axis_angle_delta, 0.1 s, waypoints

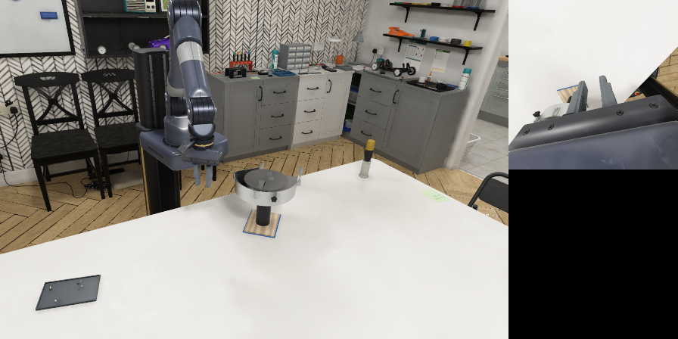R 463 -173 252, 1 0 -100, -81 -59 -1, 24. Base. Camera 1220 -681 776, -64 61 -46, 67 74 5

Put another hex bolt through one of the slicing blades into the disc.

position: 0.0 0.1 -0.1; rotation: 0.13 0.99 -0.01 0.6
base: -1.7 -9.1 0.0
